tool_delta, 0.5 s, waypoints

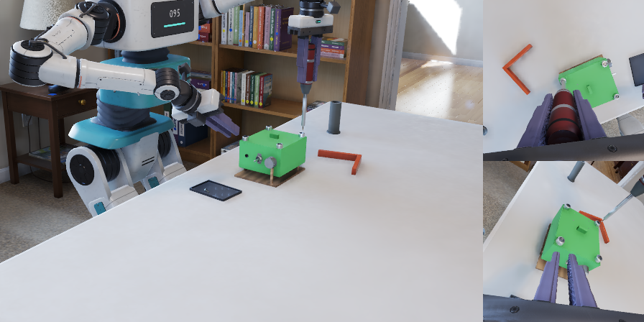R -11 470 1554, 59 59 56, 81 -38 -45, 14. L 190 343 1655, 0 100 0, -74 0 -67, 34. Camera 615, 1 34 94, 100 -3 0

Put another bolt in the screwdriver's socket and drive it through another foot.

R428484484540456444500 L500500499500500500466
